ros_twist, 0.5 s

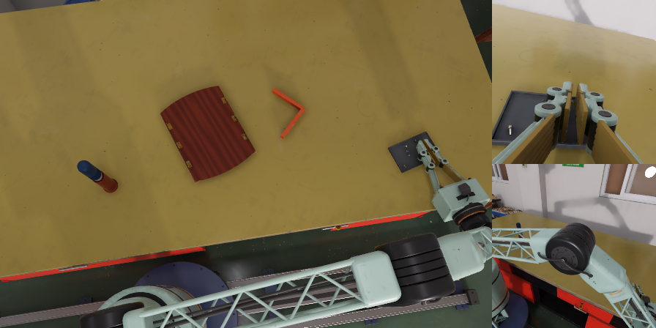R 451 -933 42, 95 13 -29, 15 -99 5, 6. Base. Camera 107 -308 1235, 30 -3 -95, -13 -99 -1

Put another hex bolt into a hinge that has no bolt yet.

twist: {linear: {x: 0.073, y: 0.179, z: 0.011}, angular: {x: -0.37, y: 0.17, z: 0.48}}
gripper: {position: 0.000}
cmd_vel: {linear: {x: 0.000, y: 0.000}, angular: {z: 0.000}}
